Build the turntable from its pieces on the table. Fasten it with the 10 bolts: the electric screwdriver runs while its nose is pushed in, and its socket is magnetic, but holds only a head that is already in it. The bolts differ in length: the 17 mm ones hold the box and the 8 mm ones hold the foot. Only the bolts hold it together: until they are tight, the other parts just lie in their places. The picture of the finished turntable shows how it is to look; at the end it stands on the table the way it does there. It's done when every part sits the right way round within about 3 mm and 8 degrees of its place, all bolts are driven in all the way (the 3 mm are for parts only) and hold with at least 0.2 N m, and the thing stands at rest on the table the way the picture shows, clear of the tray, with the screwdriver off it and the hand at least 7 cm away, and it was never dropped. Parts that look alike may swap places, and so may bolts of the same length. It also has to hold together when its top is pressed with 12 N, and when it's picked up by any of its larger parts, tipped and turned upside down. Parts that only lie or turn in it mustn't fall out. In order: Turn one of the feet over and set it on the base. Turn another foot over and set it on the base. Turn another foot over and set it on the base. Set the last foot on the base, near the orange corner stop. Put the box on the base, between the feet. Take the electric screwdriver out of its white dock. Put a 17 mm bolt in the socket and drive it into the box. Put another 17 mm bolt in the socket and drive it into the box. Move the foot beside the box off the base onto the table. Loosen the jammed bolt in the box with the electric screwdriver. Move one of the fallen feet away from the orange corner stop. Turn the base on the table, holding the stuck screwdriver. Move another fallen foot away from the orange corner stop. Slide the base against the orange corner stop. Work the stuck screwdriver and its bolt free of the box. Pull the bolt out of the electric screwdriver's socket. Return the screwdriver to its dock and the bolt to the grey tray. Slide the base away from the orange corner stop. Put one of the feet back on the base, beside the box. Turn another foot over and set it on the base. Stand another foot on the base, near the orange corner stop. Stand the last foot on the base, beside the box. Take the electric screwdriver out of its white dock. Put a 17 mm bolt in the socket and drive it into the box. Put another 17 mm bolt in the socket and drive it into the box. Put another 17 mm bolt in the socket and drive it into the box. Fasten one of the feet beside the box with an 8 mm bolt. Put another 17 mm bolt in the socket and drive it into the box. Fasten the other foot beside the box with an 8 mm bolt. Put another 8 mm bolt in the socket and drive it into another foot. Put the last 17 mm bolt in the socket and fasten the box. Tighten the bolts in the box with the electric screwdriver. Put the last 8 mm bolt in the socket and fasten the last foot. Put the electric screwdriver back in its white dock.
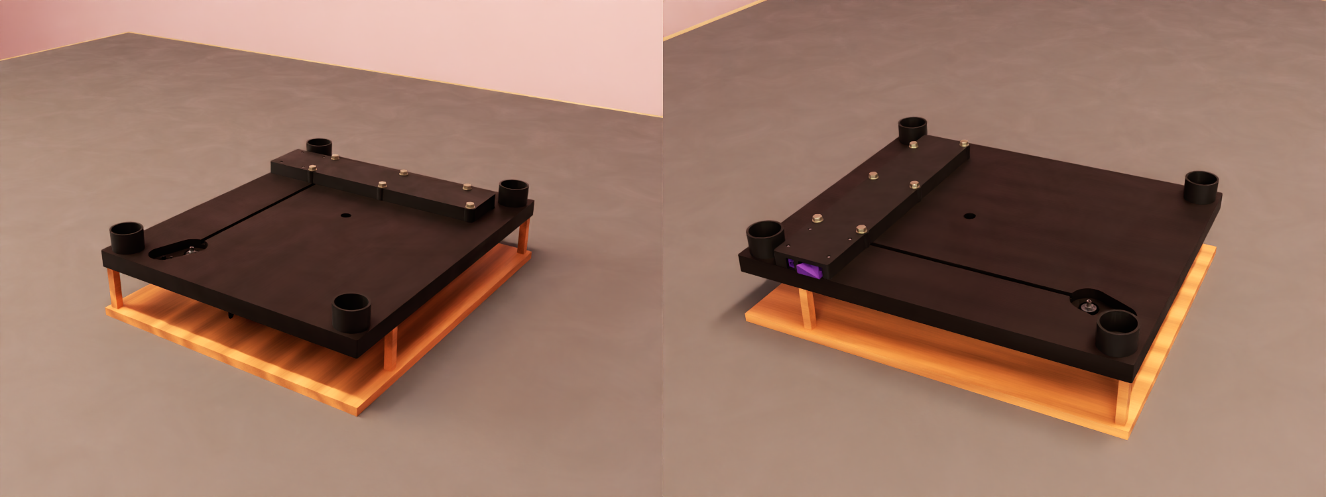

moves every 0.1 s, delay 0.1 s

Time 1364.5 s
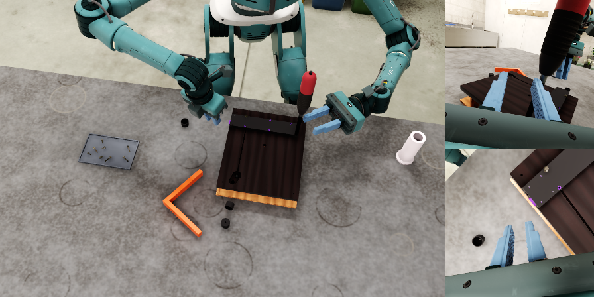C557 R499747430529595512571487431011e426690466 L556733417410494458457507590036e640748508

R548493474510523487500
R548499472510523487500
R548499471509523486500
R548502472510523486500
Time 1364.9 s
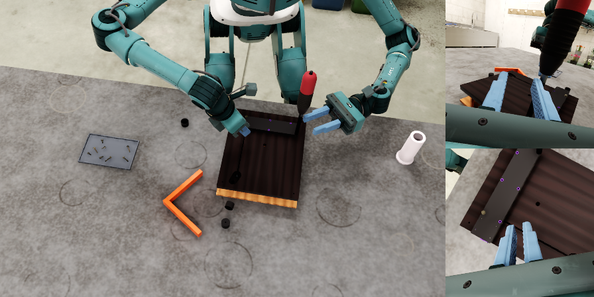C557 R520744418551585512541488410011e438696457 L556733416410493458457507590036e640748508

R546504473509522487500
R542506475508520489500
R528512483505514492500
R513519491502507496500
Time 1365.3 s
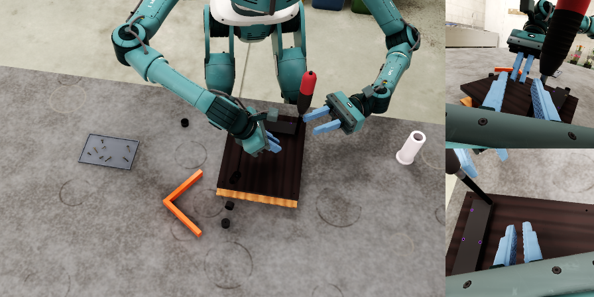C557 R540746408567574505510497401011e448702453 L556733417410494458457507590036e640748508

R503518496500503498500
R500512499
R499509500e500500501
R499507500
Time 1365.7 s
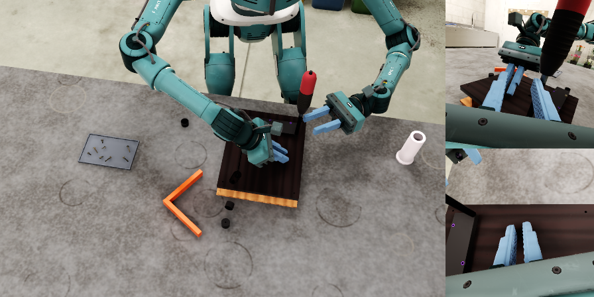C557 R542752406570572502505498400011e449705453 L556733417410494458457507590036e640747508

R499507501
R499509501
R499510501
hold
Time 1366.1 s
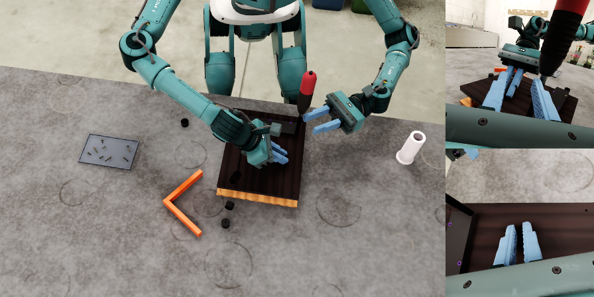C557 R541753406570571502505497400011e449705453 L556733417410493458457507590036e639747508

hold
hold
hold
hold
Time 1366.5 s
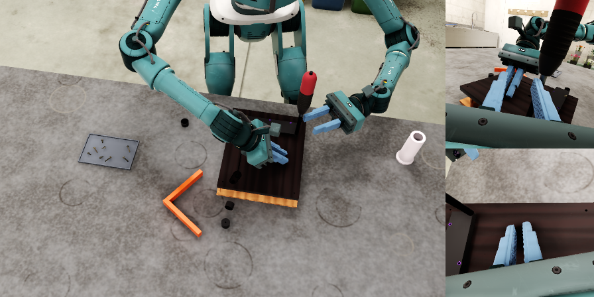C557 R541753406571571502505497400011e449705453 L556733417410493458457507590036e639747508

hold
hold
hold
hold
